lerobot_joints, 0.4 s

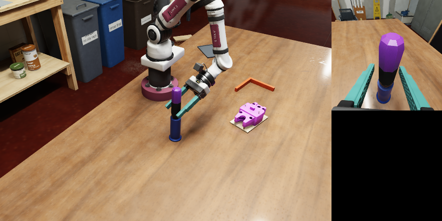R joints 10 36 128 -90 77 -39, 219 -246 897, -34 -80 -49, -92 39 0, 54. Camera 630 -968 1528, -42 68 -61, 85 53 0
{"j1.pos": 9.8, "j2.pos": 35.5, "j3.pos": 128.2, "j4.pos": -90.1, "j5.pos": 76.9, "j6.pos": -39.4, "grip.pos": 68}

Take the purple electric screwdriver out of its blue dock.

{"j1.pos": 9.8, "j2.pos": 35.5, "j3.pos": 128.3, "j4.pos": -90.1, "j5.pos": 76.9, "j6.pos": -39.3, "grip.pos": 1}
